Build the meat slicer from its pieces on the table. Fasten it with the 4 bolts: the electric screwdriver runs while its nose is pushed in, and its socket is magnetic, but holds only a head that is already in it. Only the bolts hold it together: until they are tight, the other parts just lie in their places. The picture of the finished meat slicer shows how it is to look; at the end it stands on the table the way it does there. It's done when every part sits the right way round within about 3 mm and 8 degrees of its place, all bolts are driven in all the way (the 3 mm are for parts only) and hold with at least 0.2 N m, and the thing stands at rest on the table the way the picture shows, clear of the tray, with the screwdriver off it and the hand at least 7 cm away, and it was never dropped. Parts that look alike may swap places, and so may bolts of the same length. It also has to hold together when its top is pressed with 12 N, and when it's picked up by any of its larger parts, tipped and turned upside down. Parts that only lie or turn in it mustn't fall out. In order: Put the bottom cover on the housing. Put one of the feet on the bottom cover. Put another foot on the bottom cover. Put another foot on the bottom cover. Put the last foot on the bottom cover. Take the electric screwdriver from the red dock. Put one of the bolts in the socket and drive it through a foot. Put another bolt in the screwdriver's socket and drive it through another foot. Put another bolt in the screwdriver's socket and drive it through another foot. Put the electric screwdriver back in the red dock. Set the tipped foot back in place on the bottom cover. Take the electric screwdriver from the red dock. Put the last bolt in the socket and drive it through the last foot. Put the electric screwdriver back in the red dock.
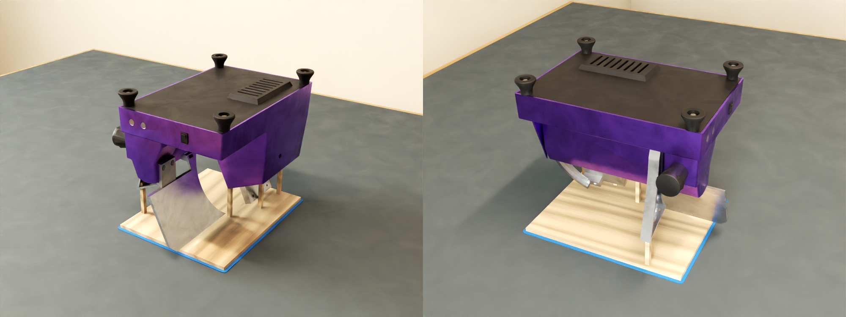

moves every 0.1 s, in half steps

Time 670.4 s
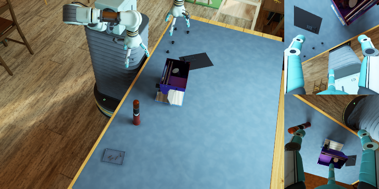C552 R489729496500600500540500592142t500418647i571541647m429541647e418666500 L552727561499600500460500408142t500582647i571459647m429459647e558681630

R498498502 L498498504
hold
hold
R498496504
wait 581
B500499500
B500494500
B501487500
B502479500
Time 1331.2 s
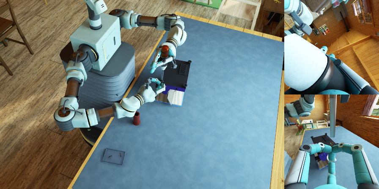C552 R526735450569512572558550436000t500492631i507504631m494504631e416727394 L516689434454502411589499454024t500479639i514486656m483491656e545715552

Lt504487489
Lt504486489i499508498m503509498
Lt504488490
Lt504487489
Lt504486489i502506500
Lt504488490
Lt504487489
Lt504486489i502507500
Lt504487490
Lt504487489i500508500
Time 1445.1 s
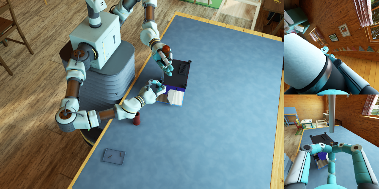C552 R527739450569512571558550435000t500492632i506504632m493504632e417730394 L533689433539503408592499539023t500480640i513488655m481490657e505655550

Lt506485488m505512497
Lt506485488m504511497
Lt506485488m504511497
Lt506485488m504511497
Lt506485488m502510497
Lt506485488m503511496
Lt506485488m501510497
Lt506485488i500509499
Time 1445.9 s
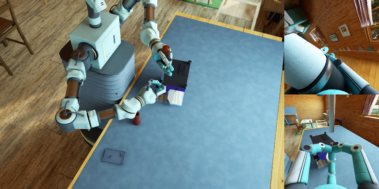C552 R527739450569512571558550435000t500492632i506504632m493504632e417730394 L533689433539503408592499539019t500480640i513488655m487493654e505655550

Lt506485488m500510496
Lt506485488m498509498
Lt506485488m496507499
Lt506485488m493505501
Lt506485488m493505501
Lt506485488m493505501
Lt506486488m494505501
Lt506485488
Lt506486489
Lt506487490m497506500
Lt506486489
Lt506485488
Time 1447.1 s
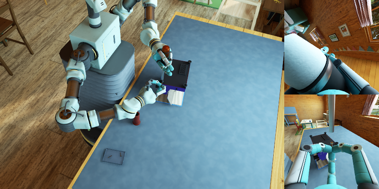C552 R527739450569512571558550435000t500492632i506504632m493504632e417730394 L533689433539503408592499539021t500480640i512488655m484492655e505655550

Lt506485488m498507500
Lt506485488m499507500
Lt506485488m501508499
Lt506485488
Lt506485488
Lt506485488i501509500
Lt506485488m501509499
Lt506485488
Lt506485488i501509499
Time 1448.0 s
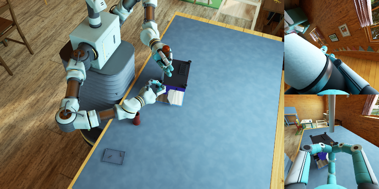C552 R527739450569512571558550435000t500492632i506504632m493504632e417730394 L533689433539503408592499539025t500480640i516486656m482490657e505655550

Lt506485488
Lt506485488m505511497
Lt506485488i498510499
Lt506485488i497511499
Lt506485488i498511499m501509498
Lt506485488i496512498m499508498
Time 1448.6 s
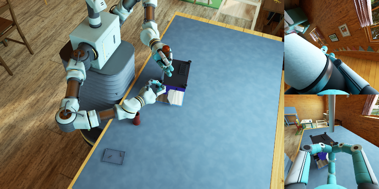C552 R527739450569512571558550435000t500492632i506504632m493504632e417730394 L533689433539503408592499539022t500480640i516486657m487493655e505655550

Lt506485488i495512497m499508499
Lt506485488i492513497m500509498
Lt506485488i492514496
Lt506485488i491514496
Lt506485488i497511497m500509499
Lt506485488i498511498m499508499
